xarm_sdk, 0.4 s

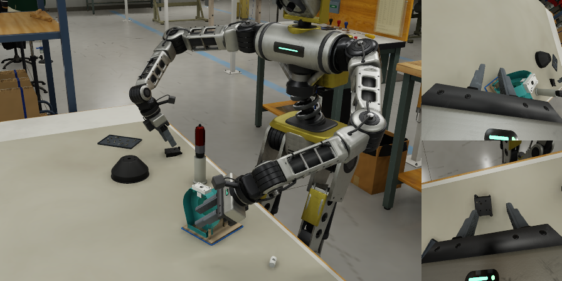R 308 -364 67, -42 20 -88, 29 95 7, 62. L 623 172 119, 35 -68 -64, -62 -69 39, 30. Base. Camera 1278 920 724, -62 -68 -38, -74 67 1
right.set_servo_cartesian([307.9, -364.2, 67.4, 175.3, -27.5, 165.0])
right.set_gripper_position(482)
left.set_servo_cartesian([622.6, 172.0, 119.0, 149.0, -41.5, -20.2])
left.set_gripper_position(234)
base.move(0.0, 0.0, 0.0)

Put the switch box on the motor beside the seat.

right.set_servo_cartesian([287.5, -382.5, 55.4, 180.5, -30.0, 155.7])
right.set_gripper_position(486)
left.set_servo_cartesian([622.7, 172.2, 119.2, 149.0, -41.5, -20.2])
base.move(-0.2, 0.0, 0.0)
